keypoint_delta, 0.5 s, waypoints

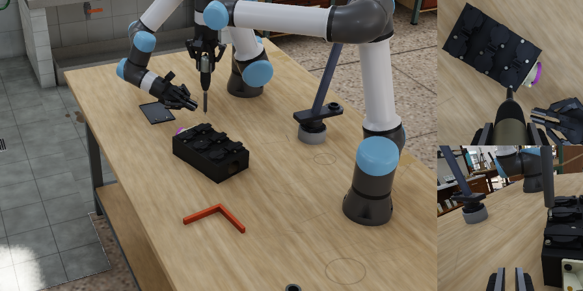R -82 1082 1892, 87 30 -39, -46 20 -87, 10. L -26 875 1794, -1 100 -1, -96 -1 28, 34. Camera 1946, 1 55 83, 100 -2 0

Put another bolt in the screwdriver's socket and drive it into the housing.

R484481502486541513479559526 L491511373514500508484499489
